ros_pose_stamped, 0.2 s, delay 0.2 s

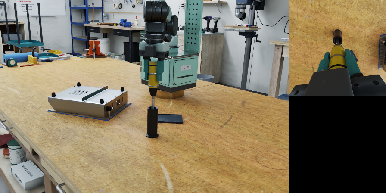R 436 379 989, 0 0 -100, 44 -90 0, 36. Camera 1094 1133 1217, -61 -74 -29, -78 63 1
pose: {position: {x: 0.4361, y: 0.3793, z: 0.9893}, orientation: {x: -0.974, y: -0.225, z: -0.002, w: 0.000}}
gripper: {position: 0.0361}

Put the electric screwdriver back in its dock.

pose: {position: {x: 0.4361, y: 0.3788, z: 0.9518}, orientation: {x: -0.974, y: -0.226, z: -0.002, w: 0.000}}
gripper: {position: 0.0263}
